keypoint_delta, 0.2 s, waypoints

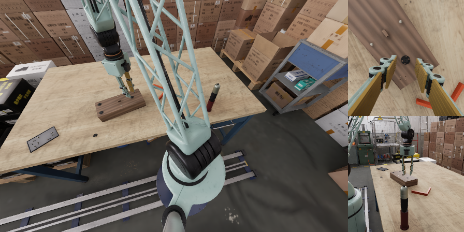R -301 552 585, 0 100 0, 27 0 96, 46. Base. Camera 668, 0 82 57, 100 0 0

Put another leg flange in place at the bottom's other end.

R500500500507500525494500475 B500500500
